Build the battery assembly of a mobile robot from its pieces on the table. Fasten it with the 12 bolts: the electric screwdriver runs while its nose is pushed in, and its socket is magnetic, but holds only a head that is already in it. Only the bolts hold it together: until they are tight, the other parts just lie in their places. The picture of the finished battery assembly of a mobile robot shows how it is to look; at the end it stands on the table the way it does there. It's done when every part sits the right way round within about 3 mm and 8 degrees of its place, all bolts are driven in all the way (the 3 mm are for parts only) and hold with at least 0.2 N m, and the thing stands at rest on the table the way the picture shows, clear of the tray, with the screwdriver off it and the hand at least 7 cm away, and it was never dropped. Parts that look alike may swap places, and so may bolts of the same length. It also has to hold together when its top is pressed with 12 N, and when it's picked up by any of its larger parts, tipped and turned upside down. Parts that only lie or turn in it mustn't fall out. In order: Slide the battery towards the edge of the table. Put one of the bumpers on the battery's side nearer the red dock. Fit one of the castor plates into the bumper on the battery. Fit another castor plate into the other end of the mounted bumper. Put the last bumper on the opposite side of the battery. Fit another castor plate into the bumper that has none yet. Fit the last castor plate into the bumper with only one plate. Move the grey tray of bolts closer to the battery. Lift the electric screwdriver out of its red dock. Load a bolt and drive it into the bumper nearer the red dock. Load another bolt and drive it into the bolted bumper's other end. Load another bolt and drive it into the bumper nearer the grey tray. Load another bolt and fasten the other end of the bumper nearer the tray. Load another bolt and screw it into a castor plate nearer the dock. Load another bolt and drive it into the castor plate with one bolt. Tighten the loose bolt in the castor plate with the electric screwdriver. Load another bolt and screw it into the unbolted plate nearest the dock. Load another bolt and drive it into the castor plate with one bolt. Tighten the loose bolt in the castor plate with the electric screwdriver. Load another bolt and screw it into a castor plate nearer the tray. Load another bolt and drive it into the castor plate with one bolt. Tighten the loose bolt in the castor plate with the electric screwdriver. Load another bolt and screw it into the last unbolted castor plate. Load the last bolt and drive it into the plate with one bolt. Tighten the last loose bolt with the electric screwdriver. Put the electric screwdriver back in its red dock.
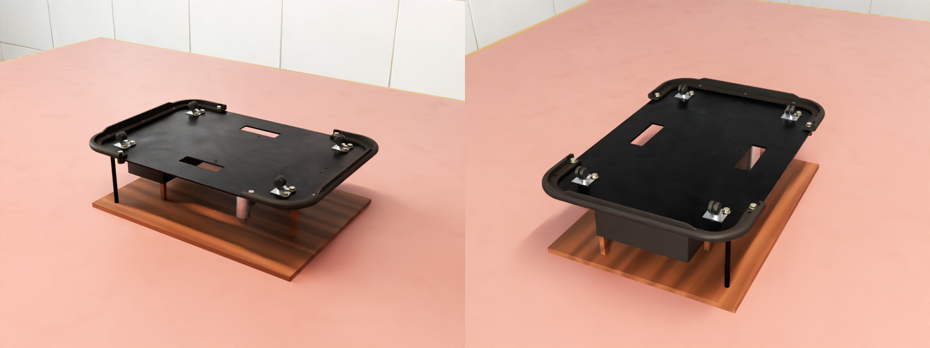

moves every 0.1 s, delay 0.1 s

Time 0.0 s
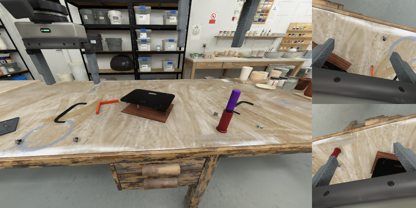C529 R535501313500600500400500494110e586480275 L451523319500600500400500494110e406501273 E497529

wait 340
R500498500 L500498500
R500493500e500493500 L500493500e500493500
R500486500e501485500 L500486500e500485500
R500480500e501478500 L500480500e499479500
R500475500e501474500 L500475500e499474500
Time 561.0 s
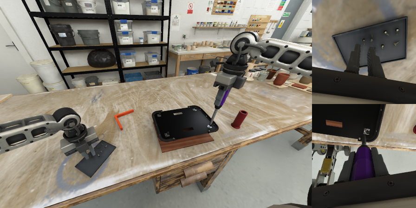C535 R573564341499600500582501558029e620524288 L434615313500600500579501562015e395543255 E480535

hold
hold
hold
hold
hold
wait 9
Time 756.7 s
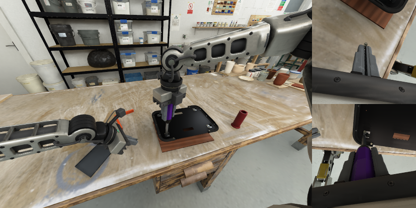C535 R519572328500600500582500558029e586500308 L485598319551578536557500418002e399539260 E480535

hold
hold
hold
hold
hold
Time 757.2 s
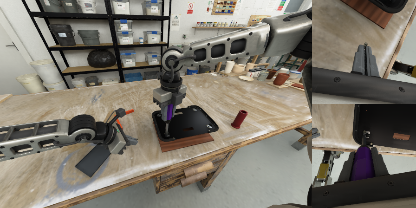C535 R519572328500600500581500558029e586500308 L485598319551578536557500418002e399539260 E480535

hold
hold
hold
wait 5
R501502500
R501496500
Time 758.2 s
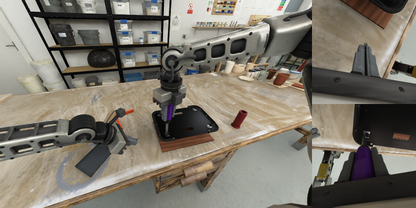C535 R519572328500600500582500558029e586500308 L485598319551578536557500418002e399539260 E480535

R501489500
R500480500e501491494
R499474500499500501500
R495480502496500506500
R492490505492500512500
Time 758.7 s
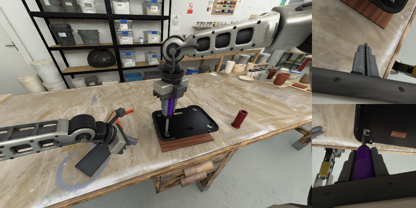C535 R518563328498600499582503558029e588498306 L485598319551578536557500418002e399539260 E480535

R491498505490500514500
R490502505489500515500
R490503505489500515500 L500500500
R490503505490500515500
R491503505490500515500
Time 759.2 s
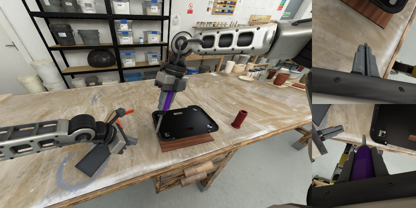C535 R513563331471593479576536554029e593508309 L485598319551578536557500418002e399539260 E480535

R490503504490500515500
R489506503490500514500
R488509500492500512500
R487513496496500507500
R489514494e495503503
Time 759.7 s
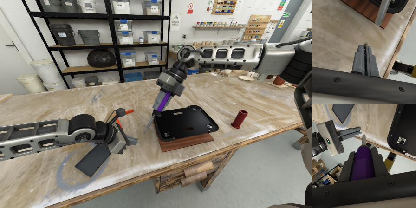C535 R507567332450579464564562546029e594517311 L485598319551578536557500418002e399539260 E480535

R494508495 Le500497501
Re499499500
hold
R500500500
hold
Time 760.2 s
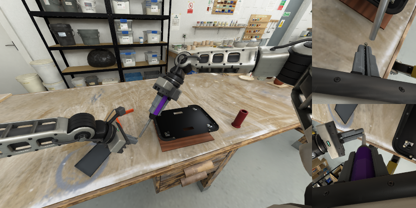C535 R505569330449578464564562546029e593516312 L485597319551578536557500418002e399537260 E480535

hold
hold
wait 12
R496501502
R493503503
R494503502
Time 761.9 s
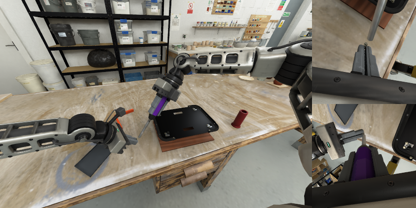C535 R503570331449578464564562546029e591516312 L485598319551578536557500418002e399537260 E480535

R497503500
R498503498
R498504498
R498504498
R497505498
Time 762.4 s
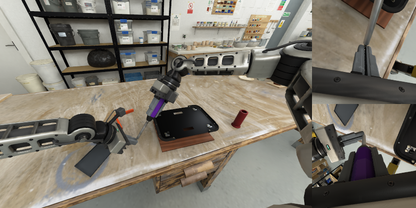C535 R502572330449578464564562546029e591517313 L485598319551578536558500418002e399537260 E480535

R496506497
R496506496
R497505496
L502496501
R498503498
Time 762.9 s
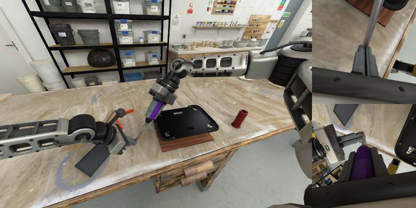C535 R501573330449579464564562546029e590517313 L485599318550579535558500418002e399537260 E480535

hold
R498503499
R499502500
R501499500
R503497501
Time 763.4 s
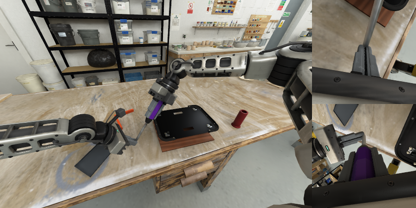C535 R501573330449578464564562546029e590517314 L485598319550579535558500418001e399537260 E480535

R502498500
hold
hold
hold
hold
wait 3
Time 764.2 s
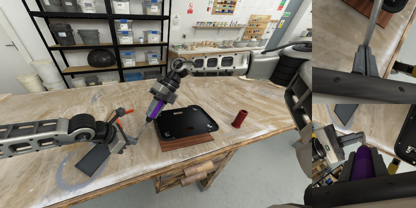C535 R501573330449578464564562545029e591517313 L485598319551578536557500418001e399537260 E480535

hold
hold
hold
hold
hold
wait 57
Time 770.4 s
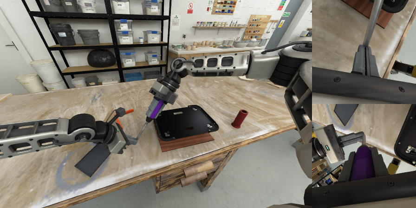C535 R501573330449578464564562545029e591517313 L485598319551578536557500418001e399537260 E480535

L500499500500500499514
hold
L500499500501500500500
hold
R500498501
R504491504 L500501500
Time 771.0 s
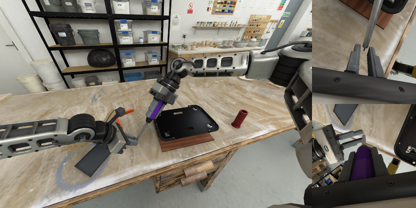C535 R501573330449579464564562546029e590517313 L485597319551578536557501418015e399537260 E480535

R509483509500500499500
R510479517504500495500 L493497495
R507480523508500489500 L483493489500502501500
R504482526510500485500 L480495490500507502500
R503484526511500485500 L485500496499513504500
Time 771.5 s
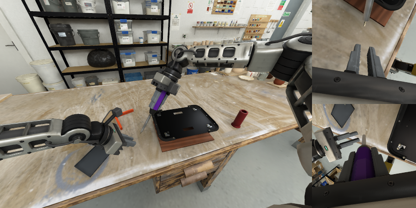C535 R505564338459586470570551550029e585510313 L481596316551578535555501417015e395536255 E480535

R505489528511501485500e474478501 L490503501499516505500
R506493530511501485500 L492504502500518506500
R506498531511500485500 L492506502500518506500
R508504531511500485500 L491506502500518506500
R508506528510500486500 L491505502500518506500
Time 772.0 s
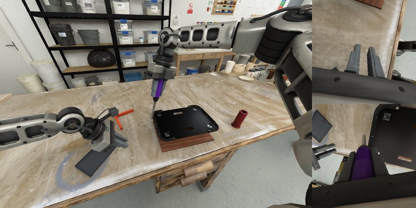C535 R508561354486598490580517557029e571503315 L475598316552584518527504404015e396537257 E480535

R506505522508500489500 L491505502500518506500
R504502513505500494500 L491506503500517505500
R502500505502500498500 L491505503499517505500
L490505503500518506500
L490505502500518506500
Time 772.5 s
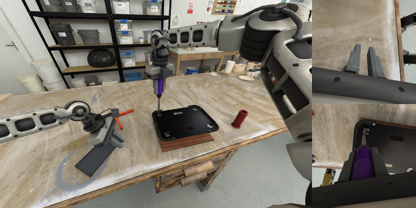C535 R510563362499600500582501558029e565502315 L470601318546589501493505400015e401539262 E480535

L490506503500517506500
L490505503500517506500
L490505503500517506500
L490505504501517506500
L489505504502518505500
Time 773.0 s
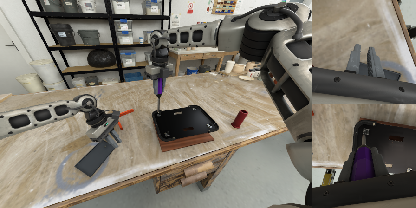C535 R510563362499600500582501558029e565502315 L464604319534593488461502408015e407539268 E480535

L489505504502518504500
L489506504503517504500
L490505504504517504500
L490505505505518503500
L490505505505518503500
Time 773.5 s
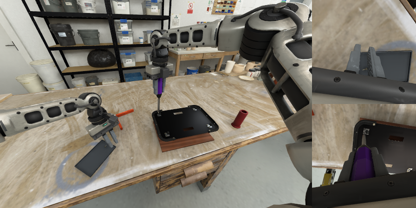C535 R510563362499600500582501558029e565502315 L459607322522596484432503427015e410539270 E480535

L490505505505517503500
L490504505505517502500
L490505505505517502500e501496501
L490505505505517503500
L491504506506517503500
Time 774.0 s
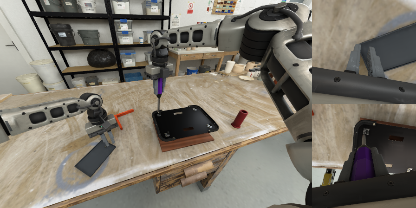C535 R510563362499600500582501558029e565502315 L453610325512598487412505453015e411539271 E480535

L491505506506517503500
L490505505505518503500
L491504505505518503500
L491504506505517503500
L490504506505517503500
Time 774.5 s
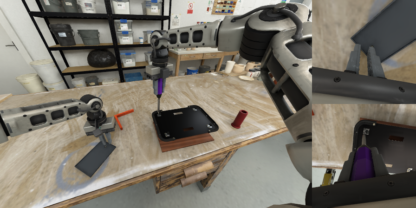C535 R510563362499600500582501558029e565502315 L448612328503600495401502489015e411539270 E480535

L491504505504515502500
L494503504503512501500
L496502502502507501500
hold
L500500500
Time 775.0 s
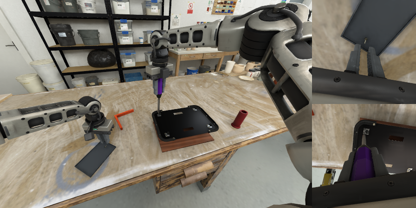C535 R510563362499600500582501558029e565502315 L444614330500600500400500508015e410539270 E480535

hold
hold
hold
hold
hold
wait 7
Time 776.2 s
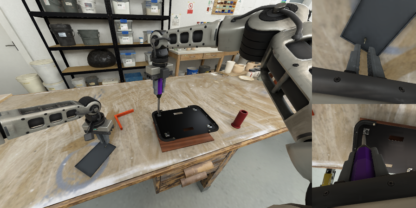C535 R510563362499600500582501558029e565502315 L444614330500600500400500507015e410539270 E480535

hold
hold
hold
hold
hold
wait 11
